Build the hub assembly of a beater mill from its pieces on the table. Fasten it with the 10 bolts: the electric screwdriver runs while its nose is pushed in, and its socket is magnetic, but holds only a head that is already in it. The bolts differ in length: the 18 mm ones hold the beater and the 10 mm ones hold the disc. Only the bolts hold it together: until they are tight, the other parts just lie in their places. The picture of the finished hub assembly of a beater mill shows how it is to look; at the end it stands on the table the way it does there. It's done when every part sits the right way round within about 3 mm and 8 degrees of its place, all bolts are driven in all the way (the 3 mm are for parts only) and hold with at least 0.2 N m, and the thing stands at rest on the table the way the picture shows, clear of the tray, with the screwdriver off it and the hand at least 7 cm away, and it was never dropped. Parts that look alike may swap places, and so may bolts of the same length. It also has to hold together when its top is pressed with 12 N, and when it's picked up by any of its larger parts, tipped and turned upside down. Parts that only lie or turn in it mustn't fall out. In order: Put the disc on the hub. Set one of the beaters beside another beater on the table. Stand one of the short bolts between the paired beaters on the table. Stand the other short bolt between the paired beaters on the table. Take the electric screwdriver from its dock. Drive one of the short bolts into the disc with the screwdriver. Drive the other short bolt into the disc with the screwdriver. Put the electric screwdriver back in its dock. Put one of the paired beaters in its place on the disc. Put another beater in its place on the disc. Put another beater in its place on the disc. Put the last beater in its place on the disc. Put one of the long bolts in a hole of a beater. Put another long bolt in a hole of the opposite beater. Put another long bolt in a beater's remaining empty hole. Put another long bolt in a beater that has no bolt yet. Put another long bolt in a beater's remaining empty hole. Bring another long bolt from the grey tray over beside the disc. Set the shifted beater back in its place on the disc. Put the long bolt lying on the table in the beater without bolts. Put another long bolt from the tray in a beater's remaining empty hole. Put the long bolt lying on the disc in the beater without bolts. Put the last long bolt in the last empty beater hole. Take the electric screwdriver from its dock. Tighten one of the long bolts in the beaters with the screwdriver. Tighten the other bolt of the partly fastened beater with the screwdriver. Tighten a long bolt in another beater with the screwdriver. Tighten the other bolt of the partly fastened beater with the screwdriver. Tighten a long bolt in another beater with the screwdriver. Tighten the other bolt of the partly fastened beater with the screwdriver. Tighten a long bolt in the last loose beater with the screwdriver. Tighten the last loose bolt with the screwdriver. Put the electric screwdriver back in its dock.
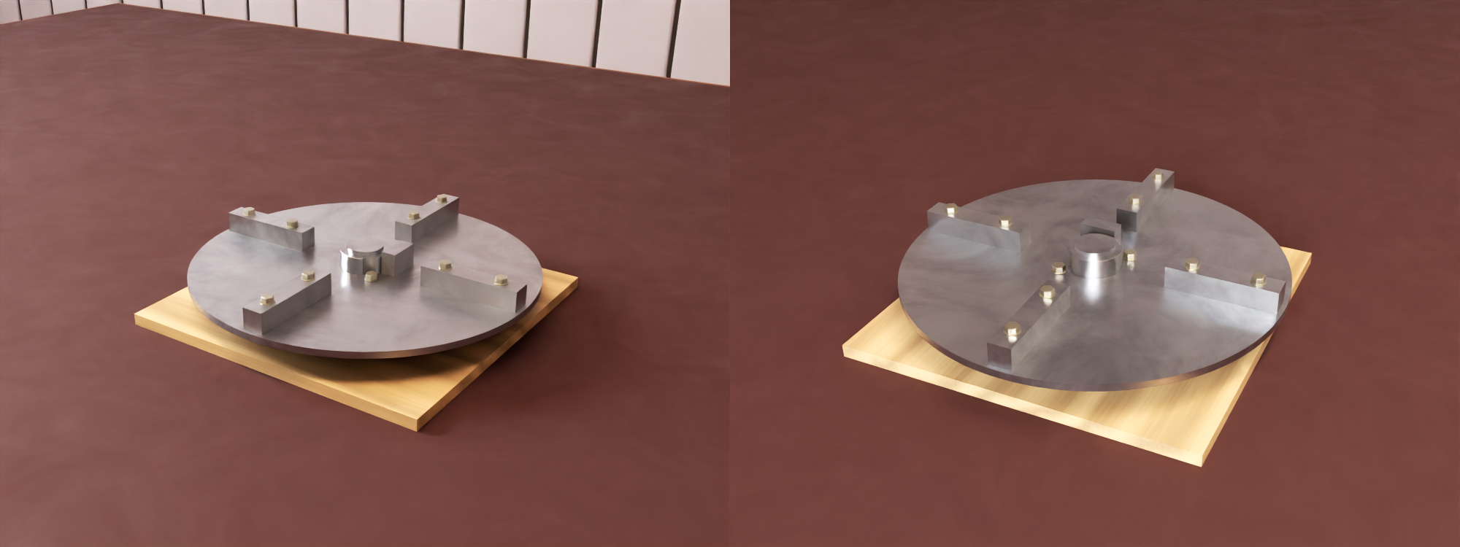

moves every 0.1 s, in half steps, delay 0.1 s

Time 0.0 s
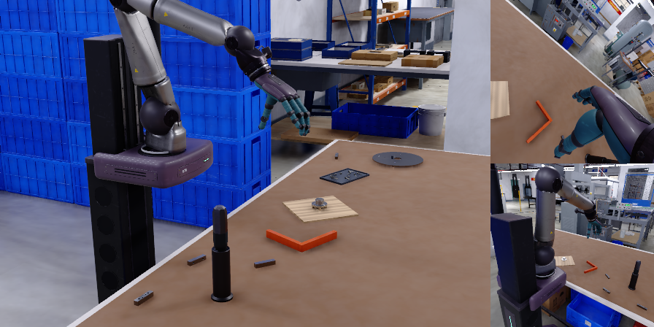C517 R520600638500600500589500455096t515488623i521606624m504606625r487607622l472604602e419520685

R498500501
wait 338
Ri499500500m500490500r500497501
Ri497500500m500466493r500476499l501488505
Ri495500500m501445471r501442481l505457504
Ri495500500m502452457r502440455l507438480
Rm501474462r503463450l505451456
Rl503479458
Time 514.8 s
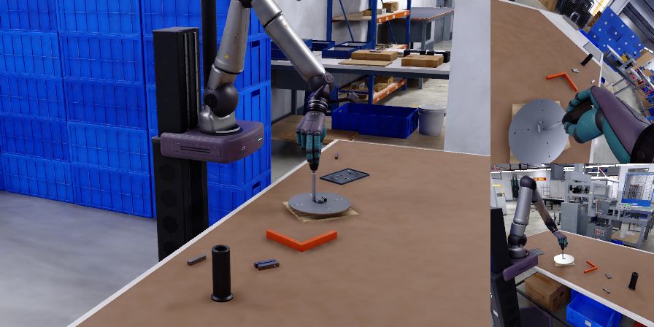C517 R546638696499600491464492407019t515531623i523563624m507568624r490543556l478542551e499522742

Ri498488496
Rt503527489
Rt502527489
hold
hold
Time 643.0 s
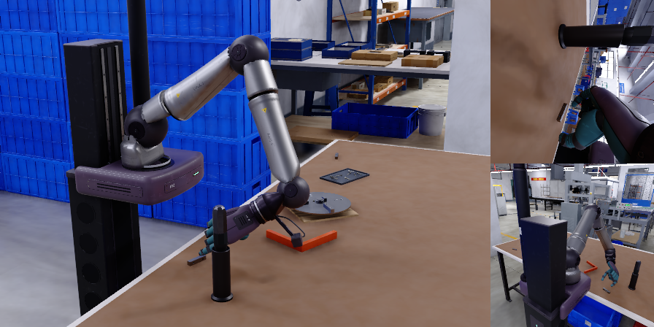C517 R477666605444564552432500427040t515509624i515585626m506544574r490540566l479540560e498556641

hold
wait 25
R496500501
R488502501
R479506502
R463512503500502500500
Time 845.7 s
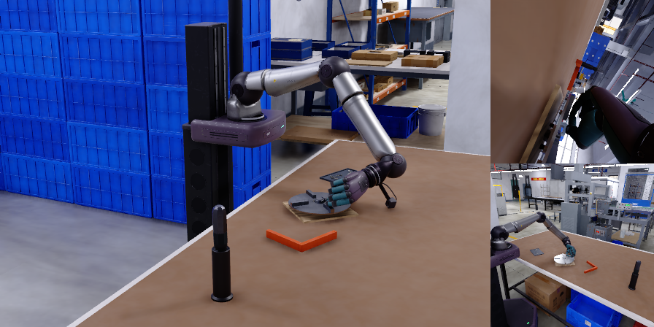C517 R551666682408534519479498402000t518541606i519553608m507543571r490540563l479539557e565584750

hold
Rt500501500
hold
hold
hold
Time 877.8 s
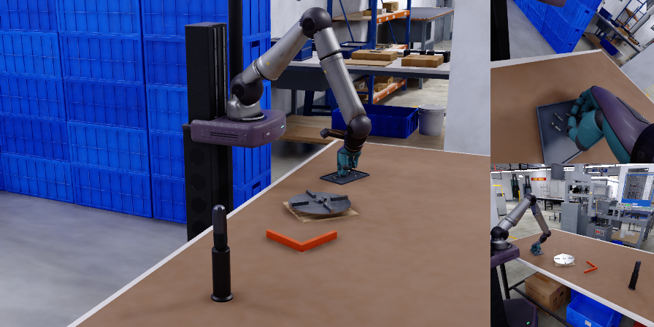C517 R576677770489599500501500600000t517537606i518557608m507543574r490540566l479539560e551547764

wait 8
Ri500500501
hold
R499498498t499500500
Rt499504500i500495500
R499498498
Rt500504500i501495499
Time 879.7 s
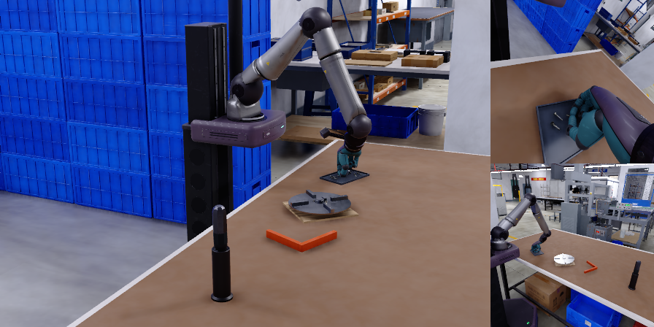C517 R576676770489599500501500600000t517539606i519552608m506543573r490540565l479539558e551547764

R498492501
R498490501m500500499
R498486501
R500482500
R499476498
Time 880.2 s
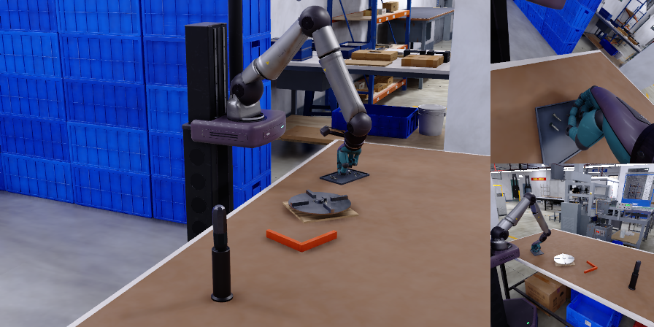C517 R576674770490599500501500600000t518539606i519552608m507544571r490540563l479539557e551546765

R497472499r500501499
R497476499
hold
hold
hold
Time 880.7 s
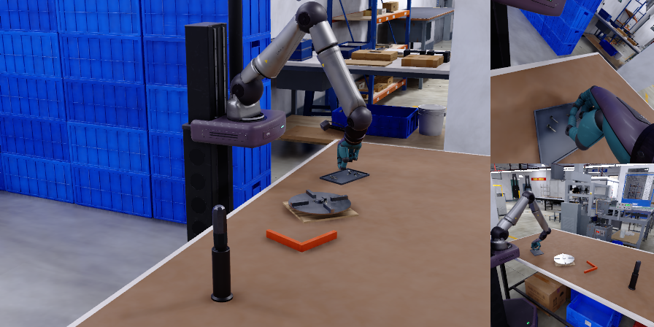C517 R576670770489599500500500600000t518539606i519552608m507544571r490541562l479539557e548543766

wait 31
Rt500501500
hold
hold
hold
hold
hold
hold
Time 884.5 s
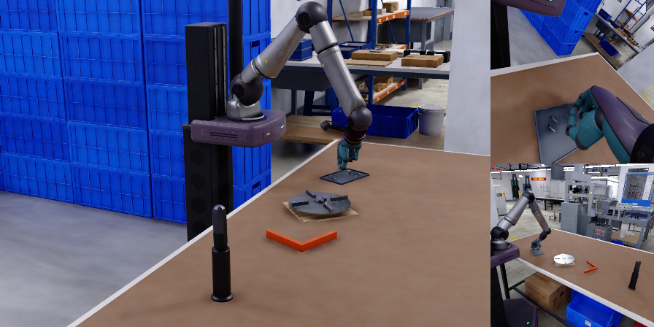C517 R576670770489599500501500600000t518539606i519552608m507544571r490541562l479539557e548543766

hold
hold
hold
hold
hold
hold
hold
hold
hold
hold
hold
hold
hold
hold
hold
hold
hold
hold
hold
hold
hold
hold
hold
hold
hold
hold
hold
hold
hold
hold
hold
hold
hold
hold
hold
Rt500502499
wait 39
R496492498
R495482496499502498500
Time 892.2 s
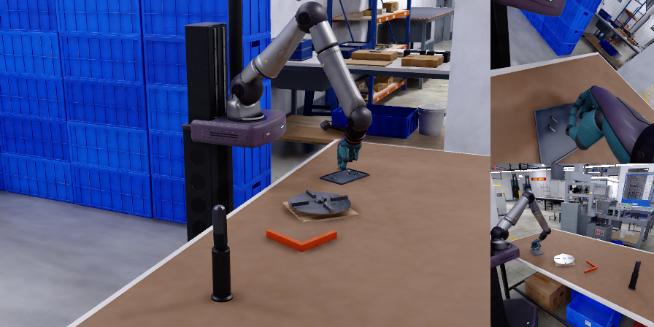C517 R576670770489599500501500600000t518539606i519552608m507544571r490541562l479539557e548543766

R492466491495508496500
R488454486491514494500
R484452484486522490500e453452531
R481458482483528490500
R482466481481534486500
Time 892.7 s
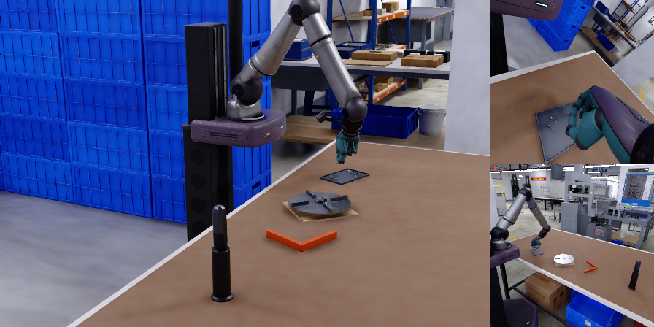C517 R574663768493600496508505600000t518539606i519552608m507544571r490541562l479539557e542537770

R481470479479536487500
R480474477479538487500
R480476477479538487500
R482478476479538487500
R482480476479538490500
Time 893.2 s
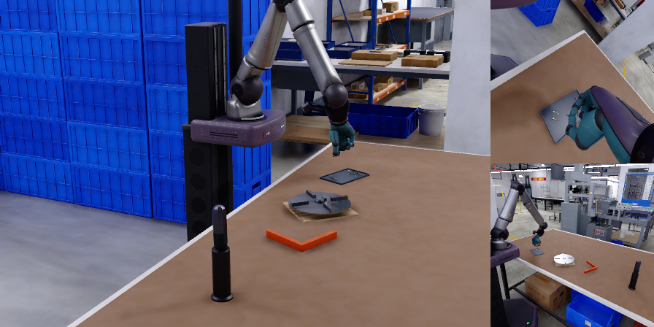C517 R571657763499598482536517592000t518539606i519552608m507544571r490541562l479539557e529527777

R483482478480538492500
R484484480482538491500
R484486480482538491500
R483486478482538491500
R483486478480538492500
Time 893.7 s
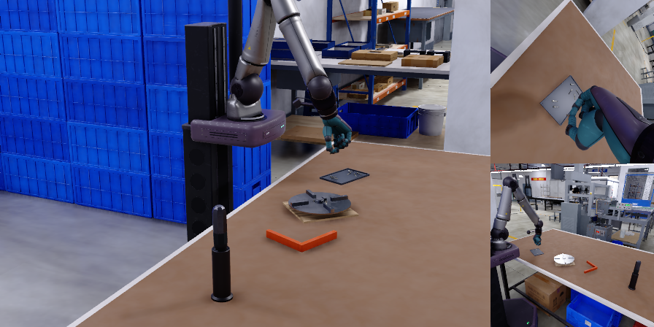C517 R568653757499595467562526574000t518539606i519552608m507544571r490541562l479539557e519522784

R484486477481538493500
R484486477481540493500
R486488476481540493500
R484490477481540493500
R486490476482540495500
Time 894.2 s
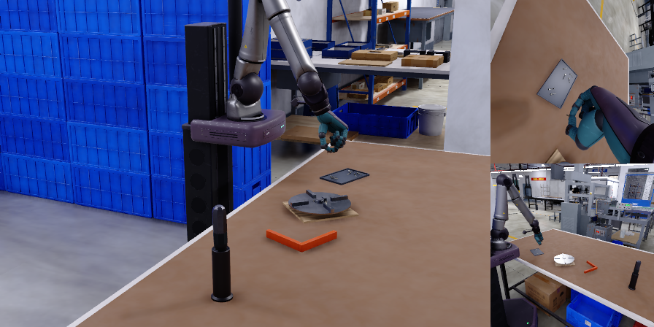C517 R564650752492589455583531547000t518539606i519552608m507544571r490541562l479539557e512519789

R486490476482540495500
R486490476483540497500
R484492477482540498500e502500518
R487492477482542498500
R489494476482542498500
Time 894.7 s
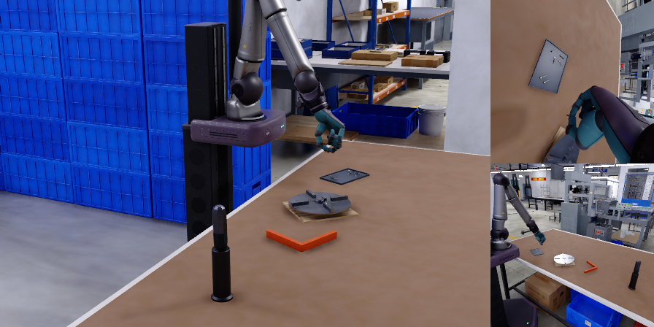C517 R561647746480583448594532515000t518539606i519552608m507544571r490541562l479539557e510519793

R488494475482540498500
R488494475483540499500
R488494475483540499500
R486496476483540499500
R486496476483540499500
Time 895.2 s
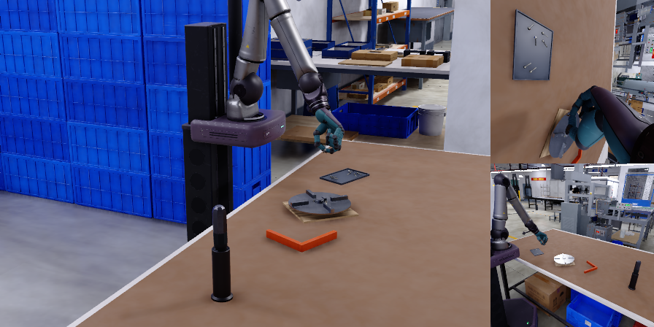C517 R558646740464576446593531480000t518539606i519552608m507544571r490541562l479539557e514519793

R488498475484540501500
R489498476484540501500
R488498475485540503500
R489498473483542504500
R488498472483542504500e553518493
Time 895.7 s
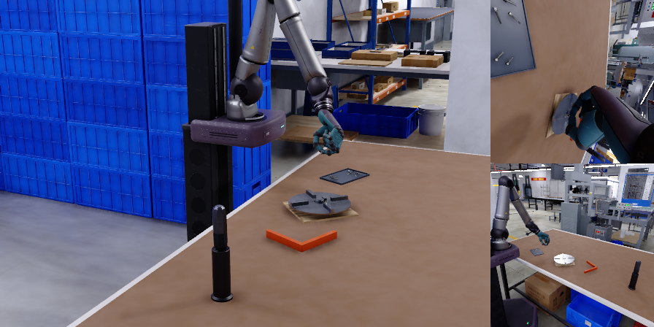C517 R554645735447570451582527449000t518539606i519552608m507544571r490541562l479539557e522521791

R487498473484540506500
R485498471484540506500
R484500470484540506500
R487502470483540507500
R487504470484540508500
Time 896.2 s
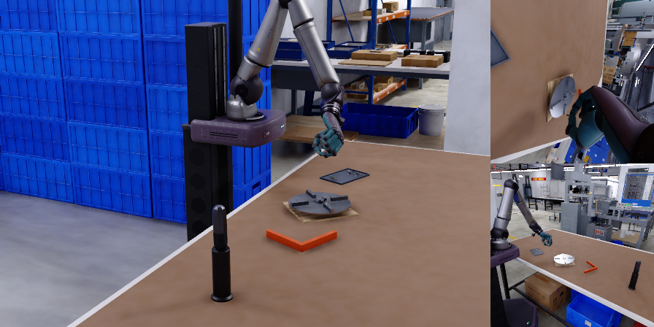C517 R551645729431562463560521423000t518539606i519552608m507544571r490541562l479539557e533526789

R487504470484540508500
R484504470485540510500
R484504470485540510500
R484508470486540512500
R484510470486538512500t500501500
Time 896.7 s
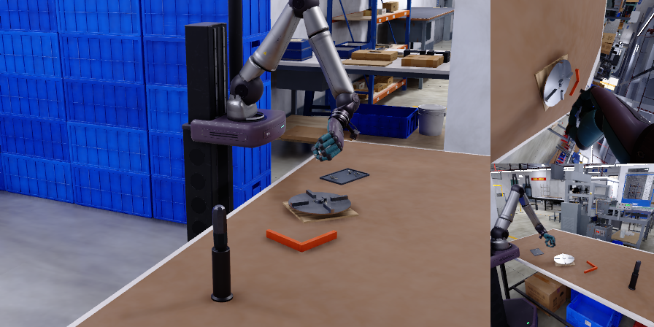C517 R548645723418554480532514406000t518539606i519552608m507544571r490541562l479539557e545534784

R484510472487538513500
R484512472487538513500
R483514471487538513500
R483520468488536515500
R483524468490536517500e546570462
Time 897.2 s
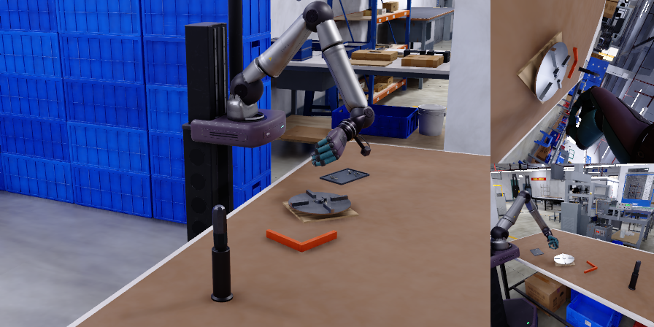C517 R545648717410544501502506400000t518540606i519552608m507544571r490541562l479539557e555545776

R484532472490530514500
R486542476493524512500
R489546483496514508500
R492544488
R495538496
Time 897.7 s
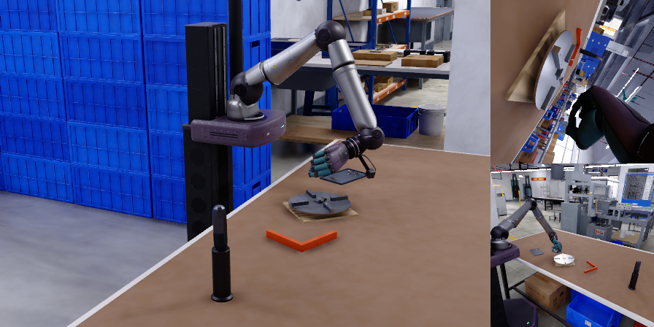C517 R542655712408535518480499402000t518540606i519552608m507544571r490541562l479539557e564559768

R497534499
R498526501499500498500
R500518500
R500510500
hold
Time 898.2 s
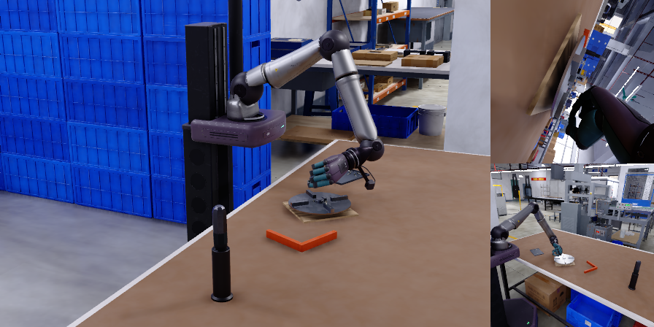C517 R541662711408535519479498402000t518540606i519552608m507544571r490541562l479539557e566565766

Rt500501499
hold
hold
hold
hold
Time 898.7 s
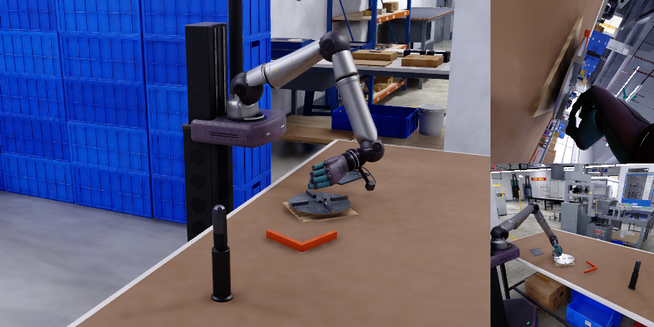C517 R541663711408535519479498402000t517540606i519552608m507544571r490541562l479539557e567566765

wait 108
R496504501
R496508501
R497510502
R498508501
hold
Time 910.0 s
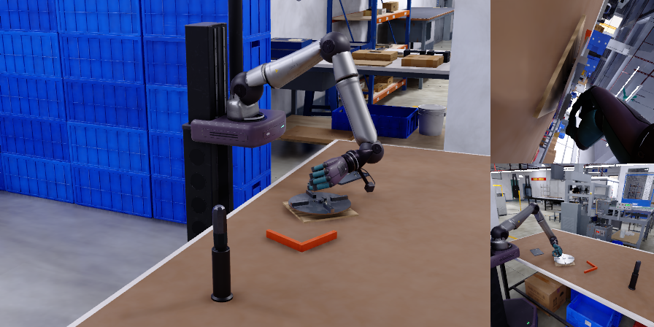C517 R541664712408535519479498402000t517539606i519552608m507544571r490541562l479539557e567567765

R500502500
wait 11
R498500501
R498504501
R499510503
R501510502
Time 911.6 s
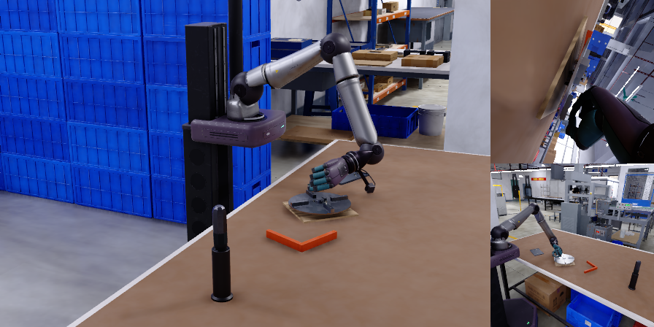C517 R541665712408535519479498402000t517539606i519552608m507544571r490541562l479539557e567567765

hold
hold
Rt500501500
hold
hold
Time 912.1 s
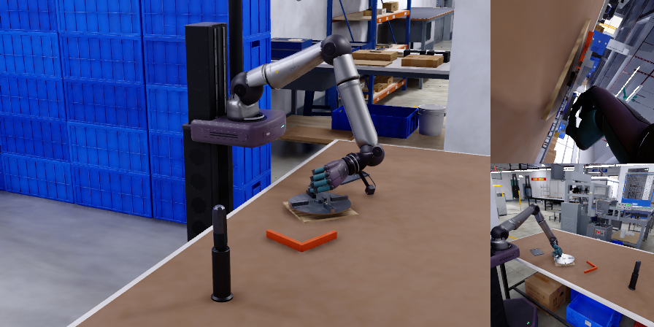C517 R542666712408535518479498402000t517540606i519552608m507544571r490541562l479539557e568568765

hold
hold
hold
hold
hold
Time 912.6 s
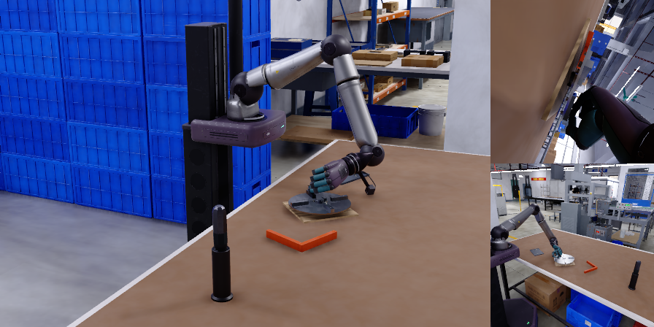C517 R542666712408535518479498402000t517540606i519552608m507544571r490541562l479539557e568568765

hold
hold
hold
hold
hold
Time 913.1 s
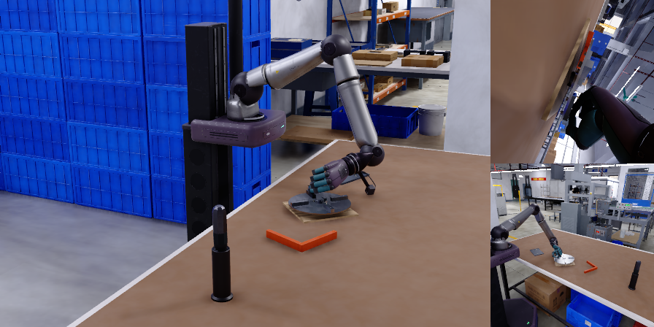C517 R542666712408535519479498402000t517540606i519552608m507544571r490541562l479539557e568568765

hold
hold
hold
hold
hold
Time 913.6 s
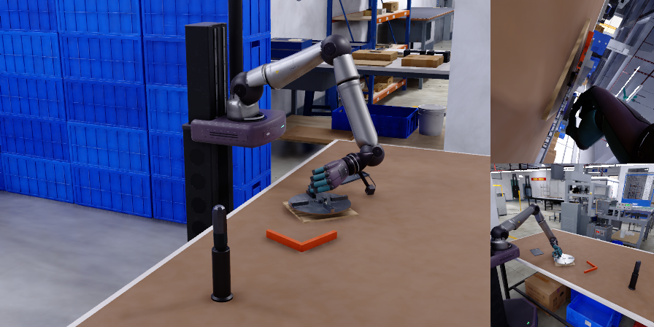C517 R542666712408535519479498402000t517540606i519552608m507544571r490541562l479539557e568568765

hold
hold
hold
hold
hold
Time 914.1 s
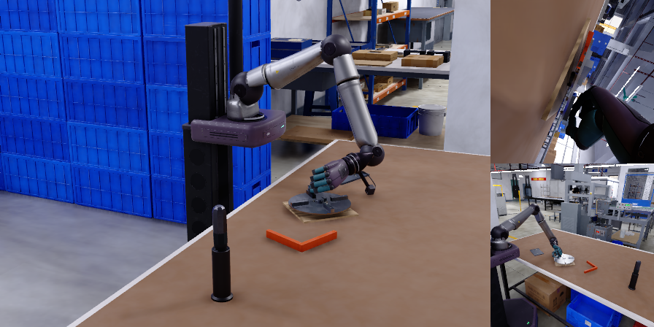C517 R542666712408535518479498402000t517539606i519552608m507544571r490541562l479539557e568568765

hold
hold
hold
hold
hold
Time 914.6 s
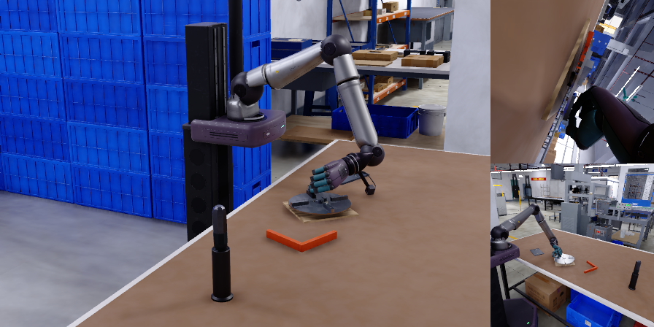C517 R542666712408535518479498402000t517539606i519552608m507544571r490541562l479539557e568568765

hold
hold
hold
hold
hold
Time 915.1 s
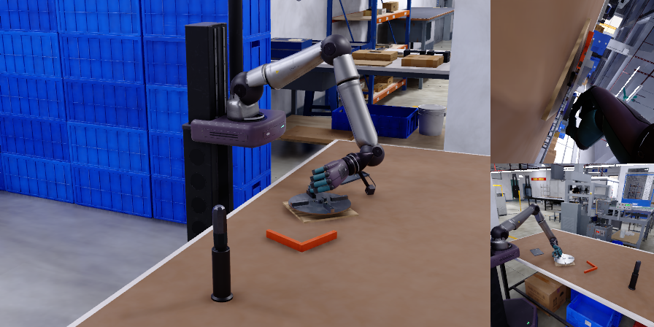C517 R542666712408535519479498402000t517539606i519552608m507544571r490541562l479539557e568568765

hold
hold
hold
Rt500499500i500501500
Rt500497500i500503500
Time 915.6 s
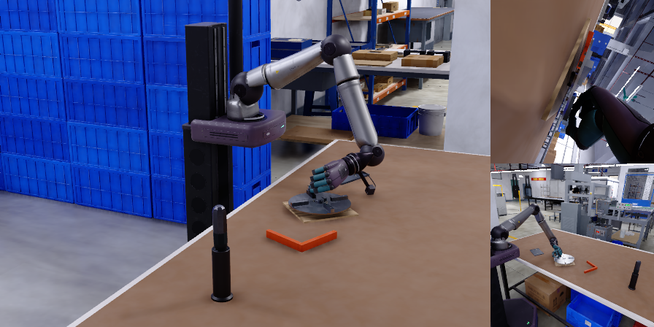C517 R542666712408535519479498402000t517539606i519552608m507544571r490541562l479539557e568568765

Rt500495500i500505500
Rt500495500i499508500m500500501r500500501l500500501
Ri498508500m500500502r500499502l500500502
Rm500500503r500499503
Ri499501500
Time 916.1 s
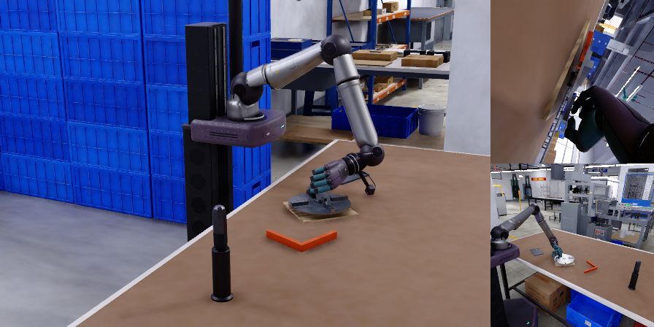C517 R542666712408535518479498402002t517534606i518560607m507543572r490541563l479539558e568568765

Ri500499500l500500501
Rr500500501
R502496499
R507492500
R515484497500500493500
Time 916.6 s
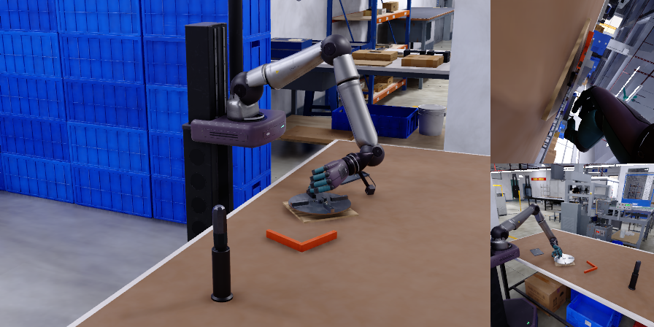C517 R542666712408535519479498402003t517533606i518561608m507543574r490540566l479539559e568568765

R522476497497500485500e489468512
R523464494495500474500
R519458497492500467500
R512460497492500467500
R506470498495500474500
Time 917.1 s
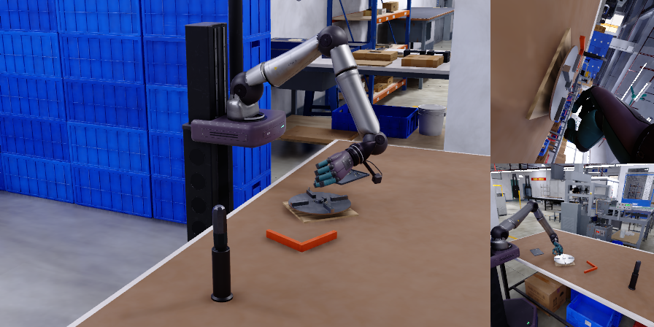C517 R547661711414547517479498402003t517533606i518561608m507543574r490540566l479539559e564560767

R503482498497500485500
hold
hold
hold
hold
hold
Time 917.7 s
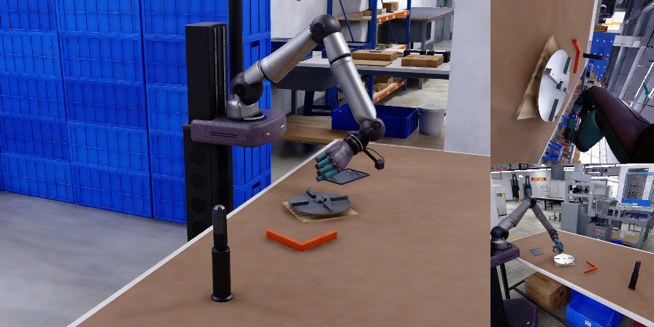C517 R548657710420558516479498402003t517533606i518561608m507543574r490540566l479539559e559553768

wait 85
R499498503499500498500
R501490509499500496500
R507482522499498491500
R516476542498494482500t501503499i501497499m500500499r500500499l500500499
R525476563496490476500t501506497i501494497m500500497r500500497l500500497e472446552
R534482579496486469500t501510495i502490495
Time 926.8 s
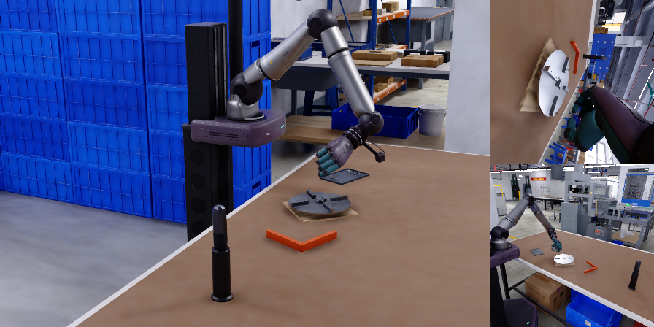C517 R550655715424563514481498402001t518535606i519559607m507543573r490540565l479539559e557549771

R536492586495486465500t501508497i501493497m500500497r500500497l501500497
R539500590496486462500m500500497r500500497l501501498
R540506591497486463500t499495503i499505504m500500502r500500502l500500503
R540506591499486462500t499494503m500499504r500500502l499500503
R540508591499486462500t499495503
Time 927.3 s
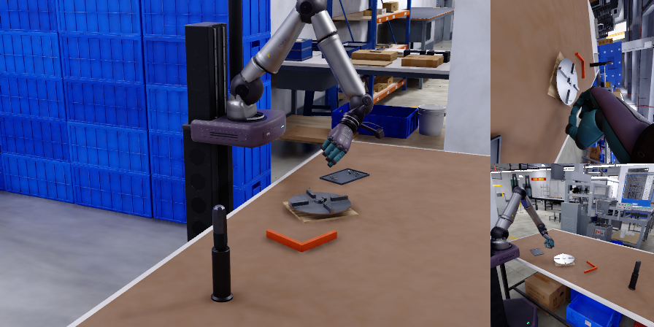C517 R560655734443582503492499400000t518539604i519555606m507543571r491540563l479539557e549537784

R537510591500486461500t500498501m500500502r500500502l500500502e470470552
R537514591500484461500
R535516588502484460500t500501500
R535520588503486462500i500499500
R536524586503486462500
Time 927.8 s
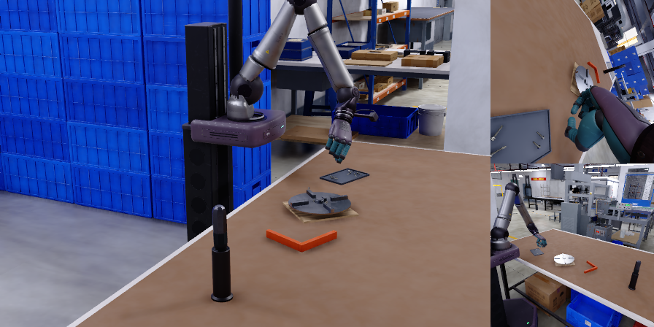C517 R570658754469595498504499400000t518536606i519558608m507543574r491540566l479539560e543531795

R537528588504486463500
R535530585504484463500
R531532578505486465500
R526530567505488468500
R521528556505490472500
